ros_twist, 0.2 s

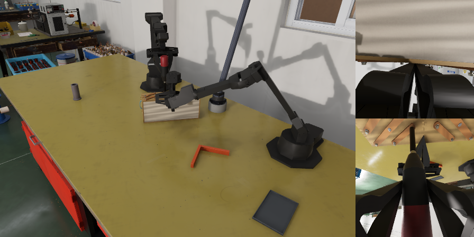R 281 -110 259, 37 62 -69, -85 52 1, 36. L 271 -75 135, -58 -75 -31, 79 -61 -1, 0. Camera 1002 781 664, -58 -64 -50, -74 67 1

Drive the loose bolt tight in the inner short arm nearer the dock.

right_twist: {linear: {x: 0.000, y: 0.000, z: -0.002}, angular: {x: 0.00, y: 0.00, z: 0.00}}
right_gripper: {position: 0.026}
left_twist: {linear: {x: 0.000, y: 0.000, z: 0.000}, angular: {x: 0.00, y: 0.00, z: 0.00}}
left_gripper: {position: 0.000}
